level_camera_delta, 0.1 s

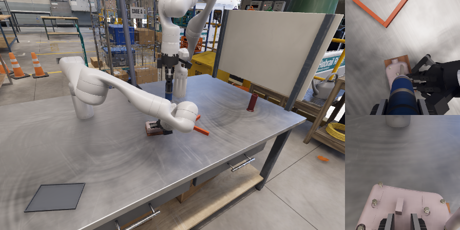R -39 492 721, -33 61 72, 91 -1 41, 19. L 0 297 751, 0 100 0, 3 0 -100, 33. Camera 554, 3 52 86, 100 -6 0

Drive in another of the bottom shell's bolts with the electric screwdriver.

R499509500499500500500 L500503500500500500487
